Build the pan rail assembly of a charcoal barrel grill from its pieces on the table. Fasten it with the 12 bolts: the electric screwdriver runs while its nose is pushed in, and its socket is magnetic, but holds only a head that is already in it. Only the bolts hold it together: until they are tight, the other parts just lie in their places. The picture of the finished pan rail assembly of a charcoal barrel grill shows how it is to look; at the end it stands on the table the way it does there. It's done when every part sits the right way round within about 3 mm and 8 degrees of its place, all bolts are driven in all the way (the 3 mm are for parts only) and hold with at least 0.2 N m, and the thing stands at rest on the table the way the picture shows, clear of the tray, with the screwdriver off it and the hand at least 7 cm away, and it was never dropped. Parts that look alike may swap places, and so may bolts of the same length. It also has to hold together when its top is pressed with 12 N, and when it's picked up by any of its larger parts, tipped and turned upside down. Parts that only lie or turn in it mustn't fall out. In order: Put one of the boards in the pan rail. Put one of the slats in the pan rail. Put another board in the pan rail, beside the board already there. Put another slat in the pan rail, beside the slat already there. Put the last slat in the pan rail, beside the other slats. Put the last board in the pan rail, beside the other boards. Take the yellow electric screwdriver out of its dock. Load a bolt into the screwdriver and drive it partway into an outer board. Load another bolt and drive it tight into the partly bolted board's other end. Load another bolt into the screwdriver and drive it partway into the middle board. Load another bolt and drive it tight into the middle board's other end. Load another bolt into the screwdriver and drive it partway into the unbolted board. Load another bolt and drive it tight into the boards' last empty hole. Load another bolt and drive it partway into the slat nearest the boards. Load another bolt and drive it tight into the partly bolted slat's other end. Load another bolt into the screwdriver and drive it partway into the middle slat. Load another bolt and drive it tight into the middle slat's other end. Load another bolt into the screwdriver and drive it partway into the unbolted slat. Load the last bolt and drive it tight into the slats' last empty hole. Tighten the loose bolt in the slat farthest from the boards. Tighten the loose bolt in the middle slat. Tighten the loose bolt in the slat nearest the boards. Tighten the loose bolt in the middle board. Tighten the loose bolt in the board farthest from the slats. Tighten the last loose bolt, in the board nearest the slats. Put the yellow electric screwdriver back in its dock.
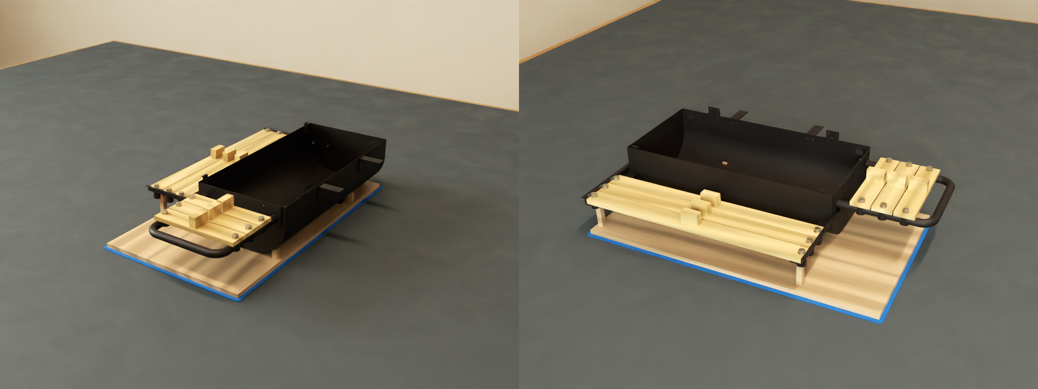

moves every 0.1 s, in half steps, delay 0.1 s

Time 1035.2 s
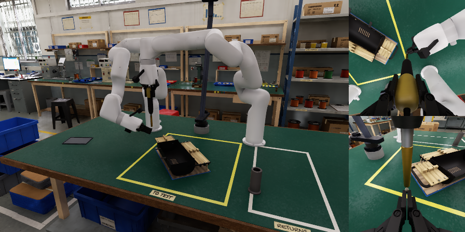C517 R460609536591542493493500400002e443491579 L464557536500600500422500562035e569502522

hold
hold
hold
hold
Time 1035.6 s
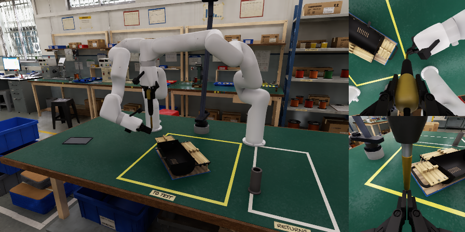C517 R460609536591542493493500400002e443491579 L464558536500600500422500562035e569502522

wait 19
L500500500
L500504500
L500506500
hold
R500498500 L500500500500494500500
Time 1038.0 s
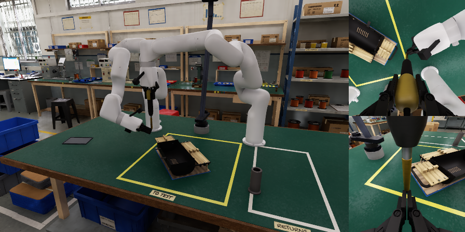C517 R460609536591542493493500400002e443491579 L464559536500600500421500562035e569502522

L500500500500488500500
L500498500500484500500
L500498500500484500500
L502498499500484500500
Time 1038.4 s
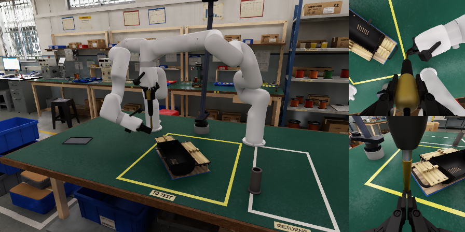C517 R460609536590542493493500400002e443491579 L464559536500600500417500555035e569502522

L500498500501484502500
L500500500500484500500
L500500500500488500500
L500498500500498500500
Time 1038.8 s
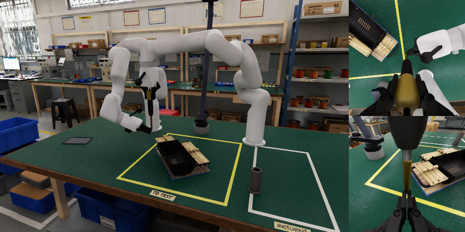C517 R460609536590542493493500400002e443491579 L464559536500600500411500545035e570501523

L500498500500506500500
L500498500500508500500
hold
hold
